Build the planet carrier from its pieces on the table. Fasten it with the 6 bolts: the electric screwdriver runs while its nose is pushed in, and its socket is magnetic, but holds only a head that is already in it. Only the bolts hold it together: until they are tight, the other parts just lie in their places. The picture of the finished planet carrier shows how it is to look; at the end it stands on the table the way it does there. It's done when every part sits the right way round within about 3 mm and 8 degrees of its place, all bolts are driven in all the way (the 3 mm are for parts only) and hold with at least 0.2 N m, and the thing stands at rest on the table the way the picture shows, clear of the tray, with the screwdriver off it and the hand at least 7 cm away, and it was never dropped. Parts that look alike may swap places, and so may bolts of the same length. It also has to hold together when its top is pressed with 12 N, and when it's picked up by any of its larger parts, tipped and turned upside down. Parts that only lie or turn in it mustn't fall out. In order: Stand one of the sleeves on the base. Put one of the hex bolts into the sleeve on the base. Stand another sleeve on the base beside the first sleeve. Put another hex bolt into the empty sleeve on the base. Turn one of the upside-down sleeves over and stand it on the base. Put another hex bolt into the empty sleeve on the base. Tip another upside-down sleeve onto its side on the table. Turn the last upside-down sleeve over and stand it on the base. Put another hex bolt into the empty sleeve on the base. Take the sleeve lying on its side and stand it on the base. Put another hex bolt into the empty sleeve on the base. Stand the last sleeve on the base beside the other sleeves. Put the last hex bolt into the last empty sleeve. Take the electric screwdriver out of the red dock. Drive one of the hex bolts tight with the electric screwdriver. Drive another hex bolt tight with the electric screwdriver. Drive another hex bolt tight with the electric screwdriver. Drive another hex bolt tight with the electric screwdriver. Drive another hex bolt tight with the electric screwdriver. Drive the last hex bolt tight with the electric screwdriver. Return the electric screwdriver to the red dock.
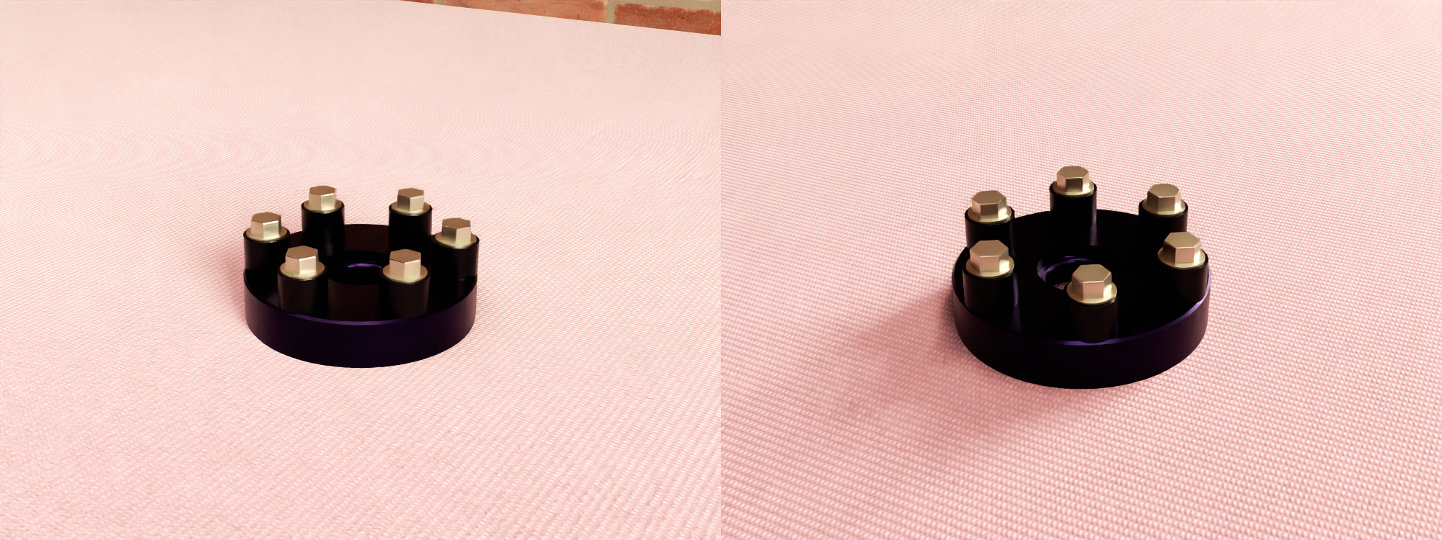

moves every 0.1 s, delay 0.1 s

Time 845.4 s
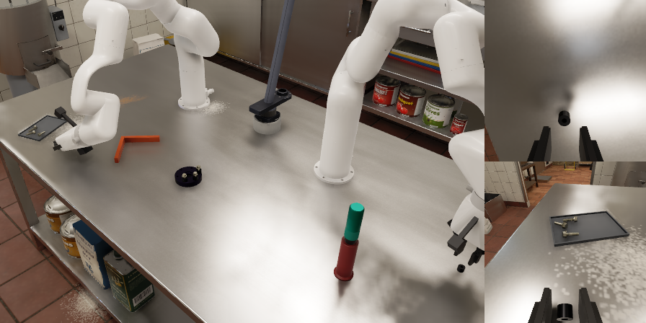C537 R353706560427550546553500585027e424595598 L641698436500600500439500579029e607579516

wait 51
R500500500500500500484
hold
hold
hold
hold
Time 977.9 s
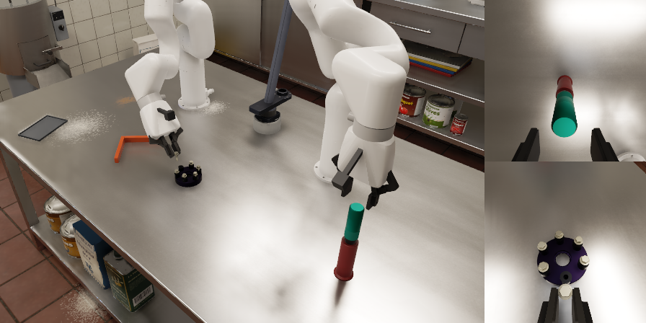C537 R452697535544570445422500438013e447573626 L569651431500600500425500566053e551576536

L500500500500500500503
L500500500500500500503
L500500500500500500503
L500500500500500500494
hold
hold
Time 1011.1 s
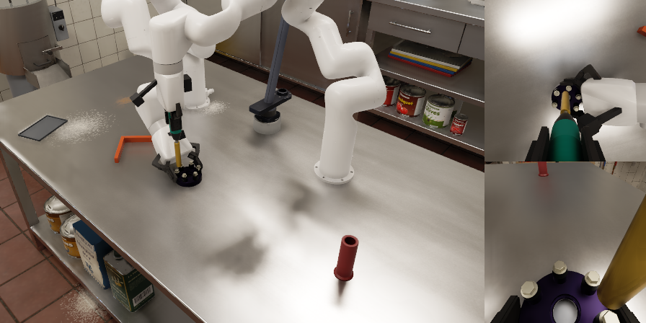C537 R464708522554552433422500437083e425587608 L458659517499600500453500588033e545597578

hold
hold
hold
hold
hold
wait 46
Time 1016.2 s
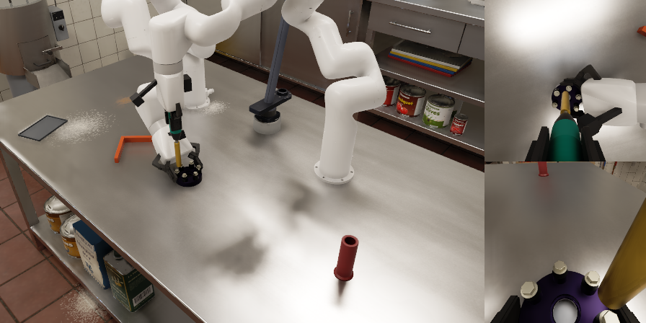C537 R464708522554552433422500437083e425587608 L458659517499600500453500588033e545597578

hold
hold
hold
hold
hold
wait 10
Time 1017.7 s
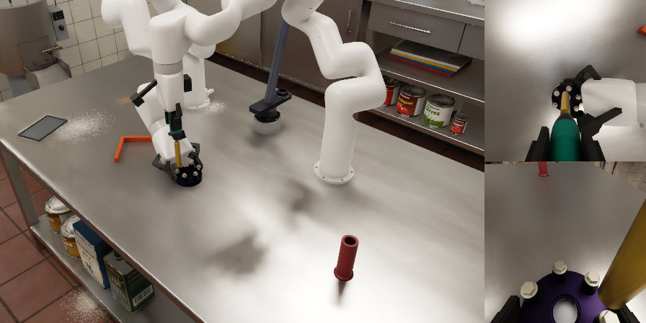C537 R464708522554552433422500437083e425587608 L458659517499600500453500588033e545597578

hold
hold
hold
hold
hold
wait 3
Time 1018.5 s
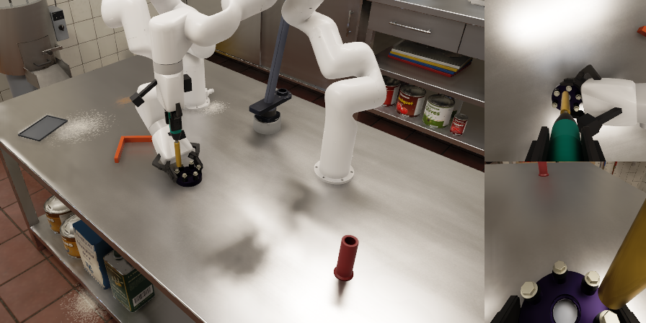C537 R464708522554552433422500437083e425587608 L458659517499600500453500588033e545597578

hold
hold
hold
hold
hold
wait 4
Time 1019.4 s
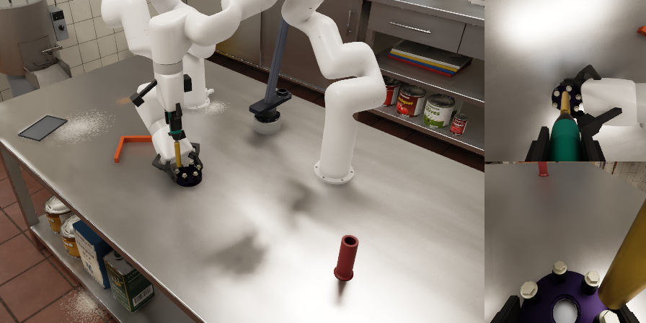C537 R464708522554552433422500437083e425587608 L458659517499600500453500588033e545597578

hold
hold
hold
L499500501
L497503502
L495506503
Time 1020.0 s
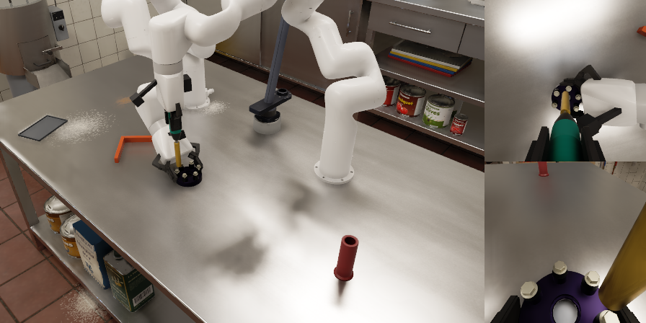C537 R464708522554552433422500437083e425587608 L457659517499600500453499588033e545597578

L494508503
L495507502
L497506501500500500500
L499504500
L500503500
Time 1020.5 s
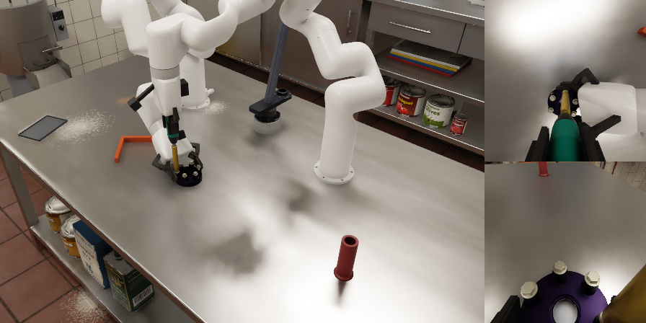C537 R464708522554552433422500437083e425587608 L455663518500600500453500588033e543598578

L500502500
L500502500
L500502500
L501503500
hold
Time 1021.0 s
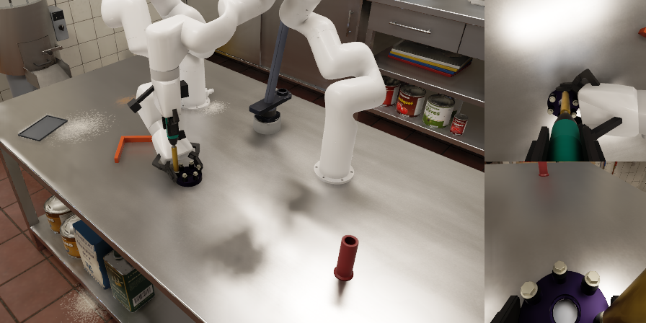C537 R464708522554552433422500437083e425587608 L455664518499600500453499588033e543598578

L501503501
hold
L501503502
hold
hold
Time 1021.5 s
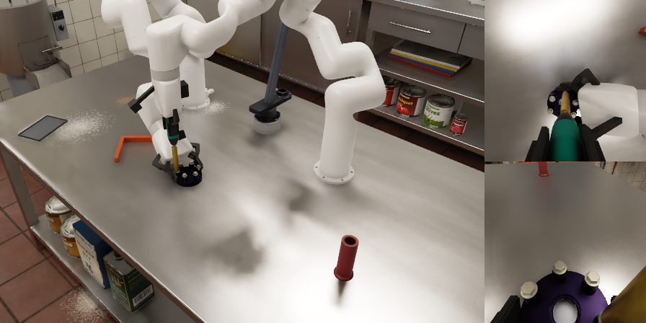C537 R464708522554552433422500437083e425587608 L455664519500600500453500588033e543598578

hold
L500502501
hold
hold
hold
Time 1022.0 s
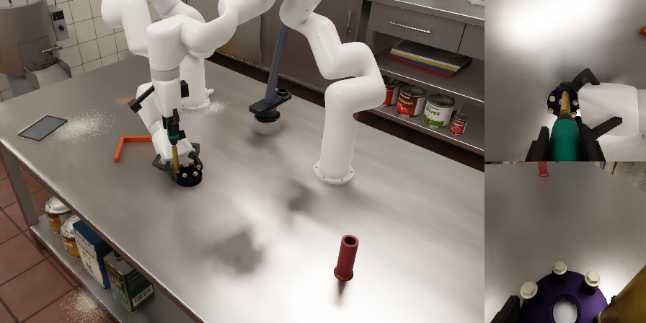C537 R464708522554552433422500437083e425587608 L455664519500600500453500588033e543598579

hold
hold
hold
hold
hold
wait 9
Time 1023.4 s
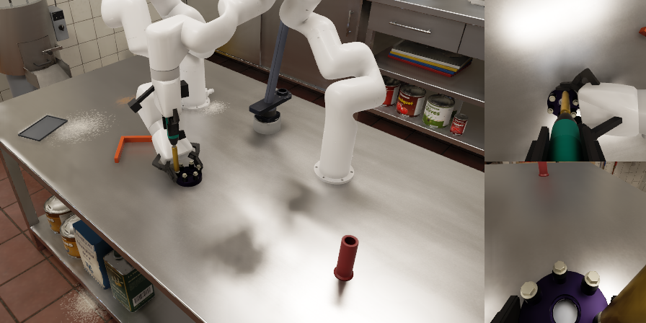C537 R464708522554552433422500437083e425587608 L455664519500600500453500588033e543598579

hold
hold
hold
hold
hold
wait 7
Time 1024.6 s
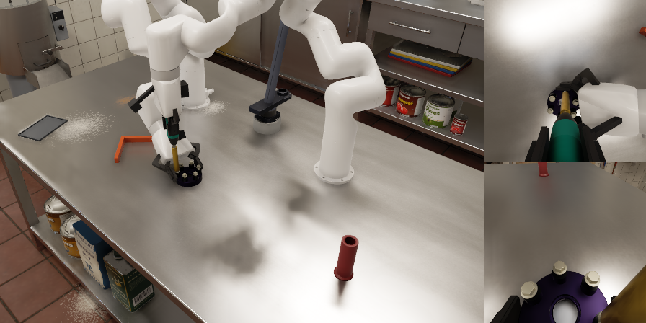C537 R464708522554552433422500437083e425587608 L455664519500600500453500588033e543598579

hold
hold
hold
hold
hold
hold
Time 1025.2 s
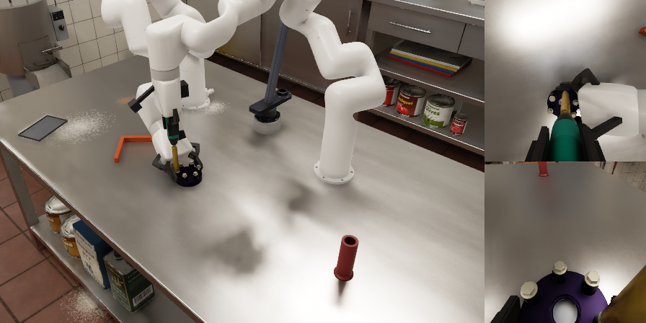C537 R464708522554552433422500437083e425587608 L455664519500600500453500588033e543598579

hold
hold
hold
hold
hold
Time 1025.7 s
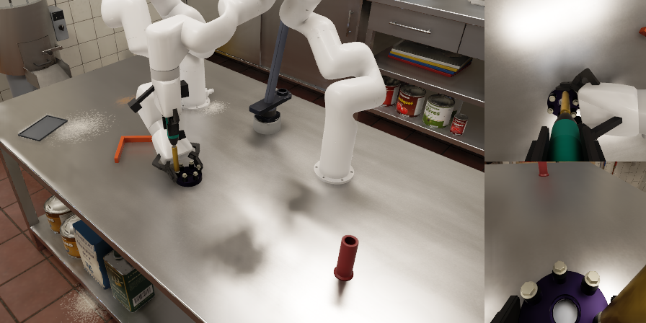C537 R464708522554552433422500437083e425587608 L455664519500600500453500588033e543598579

hold
hold
hold
hold
hold
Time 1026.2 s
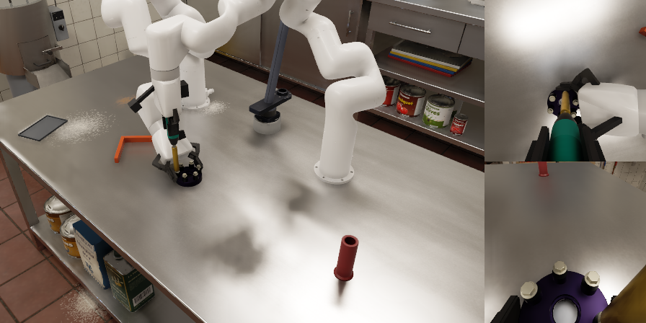C537 R464708522554552433422500437083e425587608 L455664519500600500453500588033e543598579

hold
hold
hold
hold
hold
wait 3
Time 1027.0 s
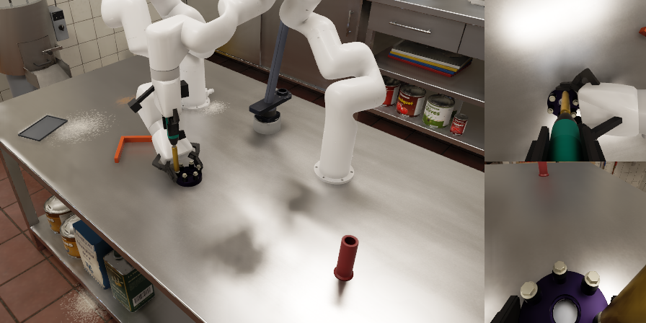C537 R464708522554552433422500437083e425587608 L455664519500600500453500588033e543598579

hold
hold
hold
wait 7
L500500501
L500497500
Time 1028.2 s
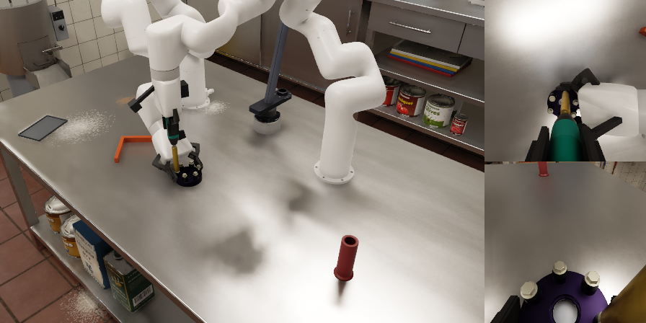C537 R464708522554552433422500437083e425587608 L455664519500600500453500588033e543598579

L500495500e499501501
L500493500
hold
L500497500
hold
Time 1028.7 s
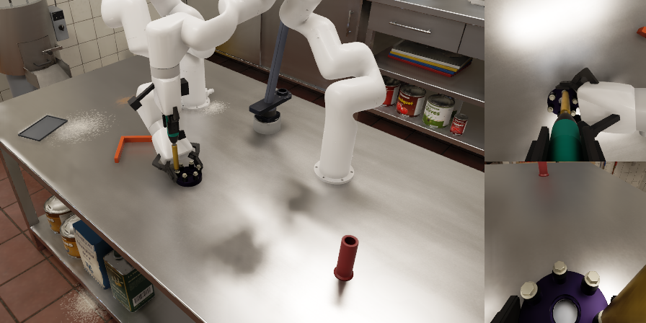C537 R464708522554552433422500437083e425587608 L455663519499600500453500588033e543598579

hold
hold
hold
hold
hold
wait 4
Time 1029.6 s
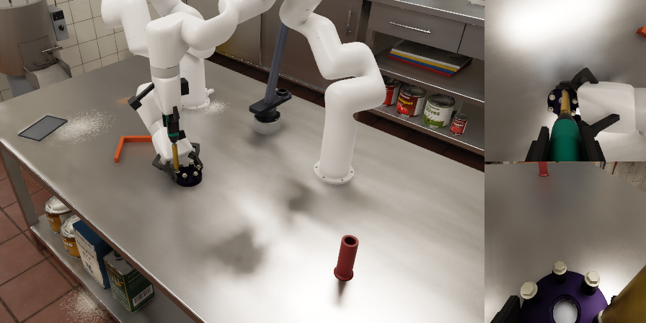C537 R464708522554552433422500437083e425587608 L455662519499600500453500588033e543598579

hold
hold
hold
hold
hold
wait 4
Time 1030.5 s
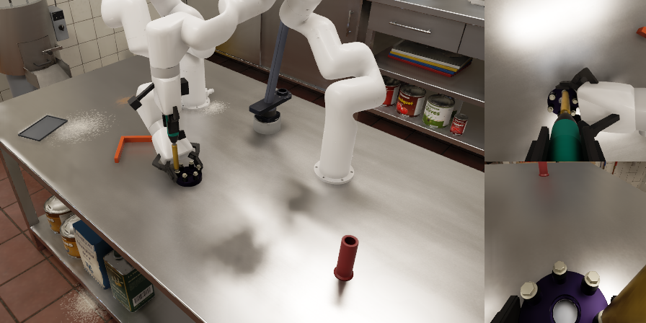C537 R464708522554552433422500437083e425587608 L455662519499600500453500588033e543598579

hold
hold
hold
hold
hold
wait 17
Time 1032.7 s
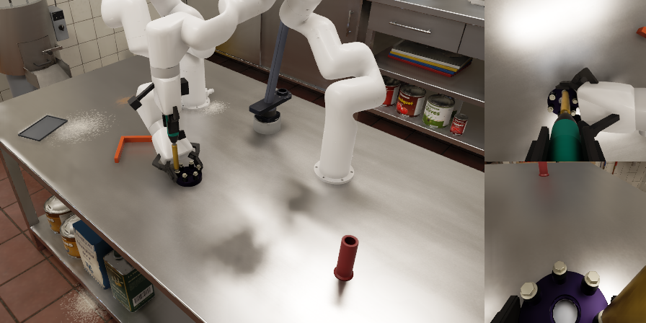C537 R464708522554552433422500437083e425587608 L455662519499600500453500588033e543598579

hold
hold
hold
hold
hold
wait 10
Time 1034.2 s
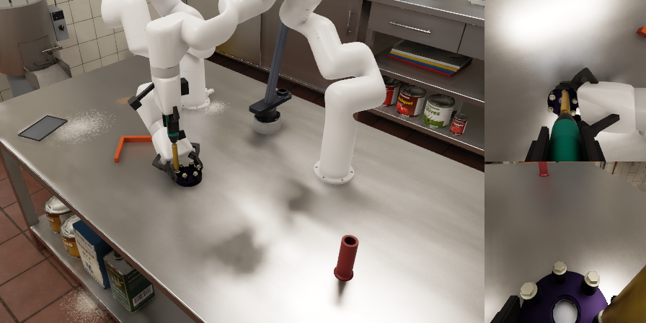C537 R464708522554552433422500437083e425587608 L455662519499600500453500588033e543598579

hold
hold
hold
hold
hold
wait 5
